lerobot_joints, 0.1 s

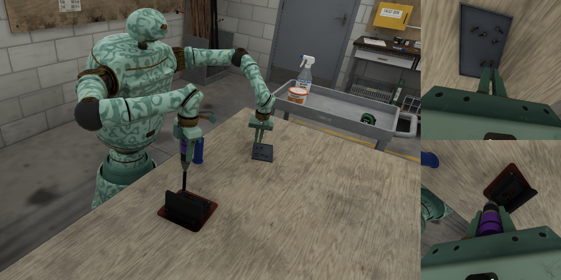R joints 111 46 -89 105 136 -117 35, 512 -216 187, -1 0 -100, 89 -45 0, 35. L joints 114 42 -122 85 122 -78 173, 578 285 42, 0 0 -100, -93 -36 0, 8. Torso joints 218. Base. Camera 1030 -970 784, -43 75 -50, 84 53 9
{"right_j1.pos": 111.4, "right_j2.pos": 46.1, "right_j3.pos": -89.0, "right_j4.pos": 104.7, "right_j5.pos": 136.3, "right_j6.pos": -117.1, "right_j7.pos": 34.8, "right_grip.pos": 32, "left_j1.pos": 113.5, "left_j2.pos": 41.8, "left_j3.pos": -121.5, "left_j4.pos": 85.4, "left_j5.pos": 122.0, "left_j6.pos": -77.8, "left_j7.pos": 172.6, "left_grip.pos": 7, "t1.pos": 217.5, "forward.pos": 0.0, "left.pos": 0.0, "turn_left.pos": 0.0}

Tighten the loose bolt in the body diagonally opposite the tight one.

{"right_j1.pos": 111.2, "right_j2.pos": 46.2, "right_j3.pos": -89.0, "right_j4.pos": 105.0, "right_j5.pos": 135.9, "right_j6.pos": -117.0, "right_j7.pos": 34.8, "right_grip.pos": 23, "left_j1.pos": 113.5, "left_j2.pos": 41.8, "left_j3.pos": -121.5, "left_j4.pos": 85.4, "left_j5.pos": 122.0, "left_j6.pos": -77.8, "left_j7.pos": 172.6, "left_grip.pos": 8, "t1.pos": 217.6, "forward.pos": -0.1, "left.pos": 0.0, "turn_left.pos": 0.0}
